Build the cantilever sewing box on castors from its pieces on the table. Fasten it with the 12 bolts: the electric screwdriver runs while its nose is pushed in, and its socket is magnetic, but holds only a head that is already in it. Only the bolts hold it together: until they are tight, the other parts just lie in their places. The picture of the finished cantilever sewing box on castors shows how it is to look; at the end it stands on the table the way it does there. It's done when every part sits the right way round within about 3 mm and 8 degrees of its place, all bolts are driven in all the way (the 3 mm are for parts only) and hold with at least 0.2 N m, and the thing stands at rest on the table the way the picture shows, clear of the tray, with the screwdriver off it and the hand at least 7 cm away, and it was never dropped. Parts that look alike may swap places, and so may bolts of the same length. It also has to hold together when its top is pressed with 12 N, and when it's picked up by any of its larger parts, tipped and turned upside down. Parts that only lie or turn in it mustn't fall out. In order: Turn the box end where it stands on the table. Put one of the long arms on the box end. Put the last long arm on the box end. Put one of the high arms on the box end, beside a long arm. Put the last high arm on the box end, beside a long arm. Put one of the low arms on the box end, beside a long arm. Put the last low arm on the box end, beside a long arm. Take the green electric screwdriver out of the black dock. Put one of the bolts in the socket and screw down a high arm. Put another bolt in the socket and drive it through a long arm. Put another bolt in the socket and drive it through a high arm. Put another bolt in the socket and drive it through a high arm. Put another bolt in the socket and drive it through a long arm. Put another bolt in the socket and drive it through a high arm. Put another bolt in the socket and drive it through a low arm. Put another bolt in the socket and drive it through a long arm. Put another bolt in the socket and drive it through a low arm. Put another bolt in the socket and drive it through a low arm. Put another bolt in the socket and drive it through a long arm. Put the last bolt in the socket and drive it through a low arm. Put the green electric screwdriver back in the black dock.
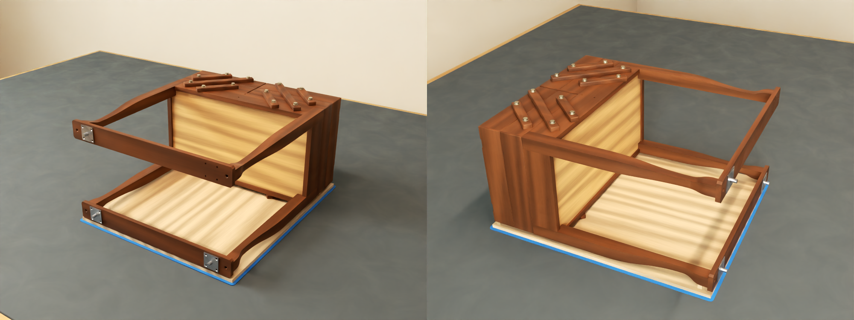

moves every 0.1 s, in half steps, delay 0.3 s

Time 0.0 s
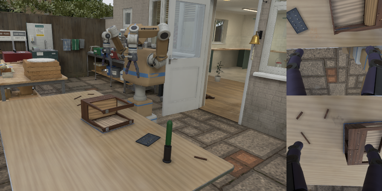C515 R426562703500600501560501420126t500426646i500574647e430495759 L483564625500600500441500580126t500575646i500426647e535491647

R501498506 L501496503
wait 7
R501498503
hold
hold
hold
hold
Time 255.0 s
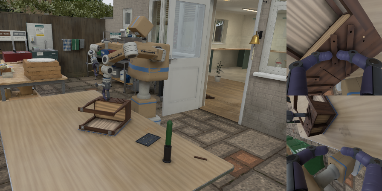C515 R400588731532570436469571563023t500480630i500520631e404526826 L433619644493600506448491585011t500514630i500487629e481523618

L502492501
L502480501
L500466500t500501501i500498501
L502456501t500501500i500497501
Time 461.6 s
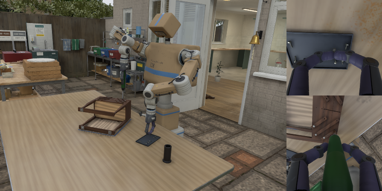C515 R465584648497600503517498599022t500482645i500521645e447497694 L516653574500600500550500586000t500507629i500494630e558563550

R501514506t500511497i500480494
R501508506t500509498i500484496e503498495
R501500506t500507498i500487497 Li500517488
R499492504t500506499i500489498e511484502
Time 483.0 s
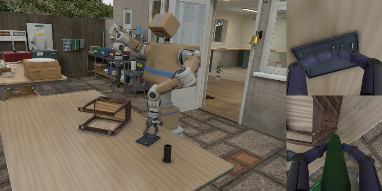C515 R456580653499600501516499599023t500481645i500520646e445492703 L517653558493599493429490431010t500514630i500487630e560550544

hold
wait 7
R502504504
R502512504
R501516503
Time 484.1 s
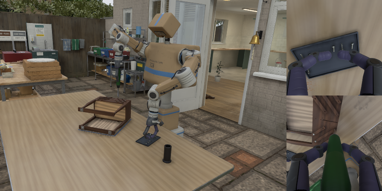C515 R455581653499600501516500599023t500481645i500520646e445493703 L517653558493599493429490431010t500514630i500487630e560550544

R502514501
R502514504
R502512504t500527487
R499514504
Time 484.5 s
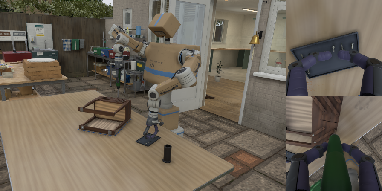C515 R456583653499600500516500599022t500481645i500520646e444494703 L517653558493599493429490431010t500514630i500487630e560550544

R499514504501500498500
hold
hold
hold
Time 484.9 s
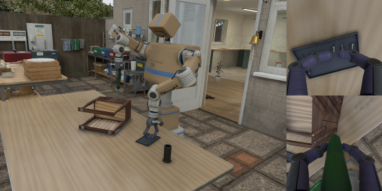C515 R456583652499600501516500599022t500482645i500520646e444494702 L517653558493599493429490431010t500514630i500487630e560550544

hold
Re483534493
R502514504
R501516506
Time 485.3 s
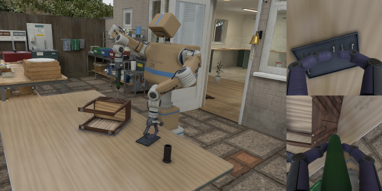C515 R456583652499600501516499599022t500481645i500520646e444495702 L517653558493599493429490431010t500514630i500487630e560551544

hold
L501500503
L498506503500498500500
R501516506 L497510505
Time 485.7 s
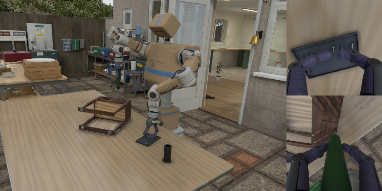C515 R456584652499600501516499599022t500482645i500520646e442498702 L517653558493599493429490431010t500514630i500487630e560550544

L497512505499496502500
L498514506
L499512504
L501508503
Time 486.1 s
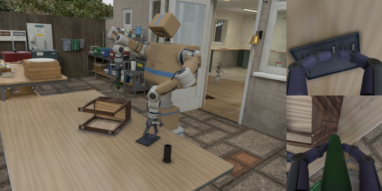C515 R456584652499600501516499599022t500482645i500520646e442498702 L516655559493599493430490429010t500514630i500487630e560552545

R501516506 L501506503
L501506503
hold
Li500499502
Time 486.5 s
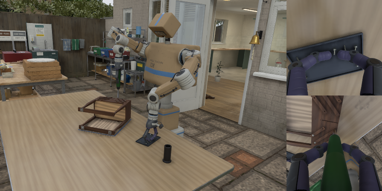C515 R456584652499600501516499599022t500482645i500521646e442498702 L516658559493599492430489429010t500514630i500487630e559554545

L499500502
R501516506 Li500498503
hold
hold
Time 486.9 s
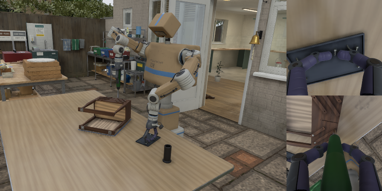C515 R456584652499600501516500599022t500482645i500520646e442498702 L516658559493599492430489429010t500514630i500488629e559554545

Li500497503
R502516504
Li500497504
R501516506 L499500502t500499499i500498502
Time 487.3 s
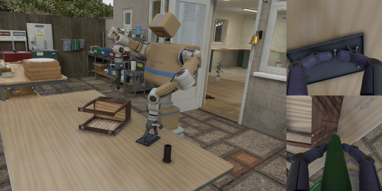C515 R456584652499600501516500599022t500482645i500520646e442498702 L516658559493599493430490429010t500514630i500488629e559554545

Lt500497498i500502500
L499502502t500496498i500503499
Li500504498
L500502500t500497499i500504499
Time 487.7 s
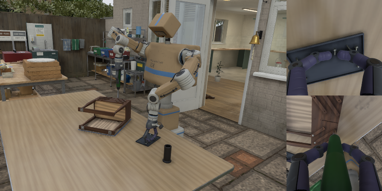C515 R456584652499600501516499599022t500482645i500520646e442498702 L516658559493599493430490429009t500513630i500488629e559554545

L500500500
R501516506
Lt500499500i500502500
L500496500t500498500
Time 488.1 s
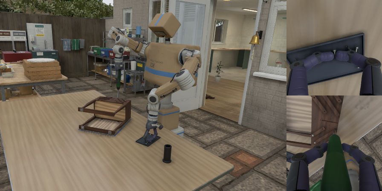C515 R456584652499600501516499599022t500481645i500520646e442498702 L516659559493599493430490429000t500509628i500492627e559554546

L502494501i500502500
L501492503
R501516506 L501490503t500498500i500503500
L499488502
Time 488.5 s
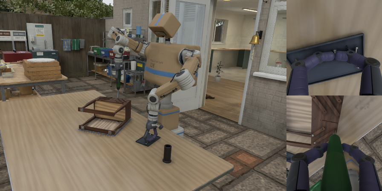C515 R456584652499600501516499599022t500482645i500521646e442498702 L516658559493599492430489429000t500508628i500493628e559554545

L501488503
L499488504t500497499i500504499
hold
hold
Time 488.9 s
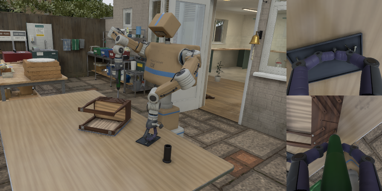C515 R455585652499600501516499599022t500481645i500521646e442498702 L516657559492599492430489429000t500508629i500494629e559553545

Lt500496498i500504498
R501516506
hold
Li500505498
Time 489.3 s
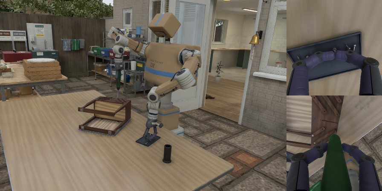C515 R456585652499600501516499599022t500481645i500521646e442498702 L516656559492599492430489429000t500508630i500494629e559553545

L501494503t500493495i500510494
L501488503t500491493i500513492
L500486500t500490493
L500484500t500490494i500513492
